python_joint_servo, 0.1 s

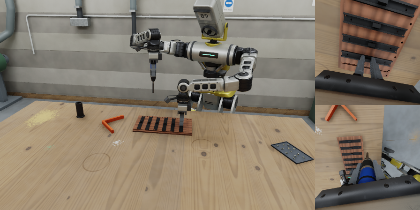R joints 105 47 -84 102 -76 105 115, 424 -203 262, 0 0 -100, -84 -55 0, 32. L joints 78 11 -91 79 -102 84 2, 463 0 28, 1 0 -100, -92 -40 -1, 17. Torso joints 340. Base. Camera 1491 454 623, -79 -46 -40, -51 86 1
right.servo_j([1.838, 0.824, -1.462, 1.787, -1.323, 1.826, 2.000])
right.gripper.move(0.032)
left.servo_j([1.355, 0.194, -1.593, 1.380, -1.772, 1.460, 0.035])
left.gripper.move(0.017)
torso.move(0.340)
base.move(0.000, 0.000, 0.000)

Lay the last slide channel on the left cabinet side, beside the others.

right.servo_j([1.838, 0.810, -1.460, 1.778, -1.323, 1.827, 1.986])
right.gripper.move(0.022)
left.servo_j([1.352, 0.193, -1.595, 1.381, -1.774, 1.456, 0.037])
left.gripper.move(0.030)
